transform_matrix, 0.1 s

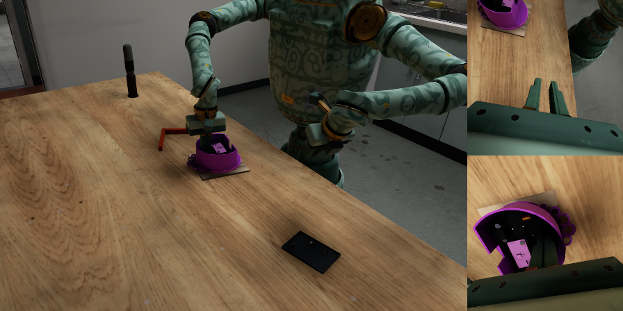R 517 41 53, 1 0 -100, 97 -23 1, 1. L 376 340 155, -14 -55 -82, -97 25 0, 16. Base. Camera 1037 912 649, -50 -70 -52, -82 57 2
right matrix: 0.231 0.973 0.012 0.517 0.973 -0.231 0.004 0.041 0.006 0.011 -1.000 0.053; gripper: 0.001
left matrix: -0.205 -0.969 -0.140 0.376 -0.794 0.248 -0.554 0.340 0.572 -0.002 -0.820 0.155; gripper: 0.016
base: 0.000 0.000 0.000

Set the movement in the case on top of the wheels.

right matrix: 0.231 0.973 0.013 0.518 0.973 -0.231 -0.005 0.042 -0.002 0.014 -1.000 0.052; gripper: 0.015
left matrix: -0.205 -0.969 -0.141 0.377 -0.794 0.248 -0.554 0.340 0.572 -0.002 -0.820 0.155
